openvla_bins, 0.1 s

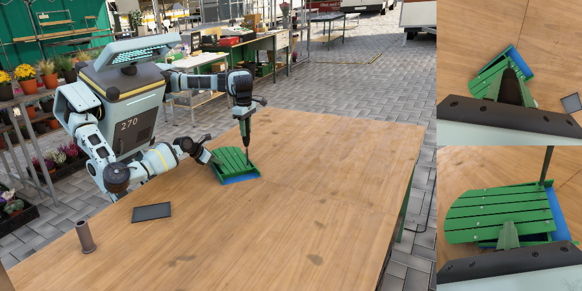R 8 77 1468, 76 39 53, 41 34 -84, 0. L 117 -59 1355, 9 91 41, -58 39 -72, 32. Base. Camera 1484, -9 -91 -41

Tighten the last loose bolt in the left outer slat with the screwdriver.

128 128 128 128 128 128 0 128 130 129 128 128 128 0 128 128 128
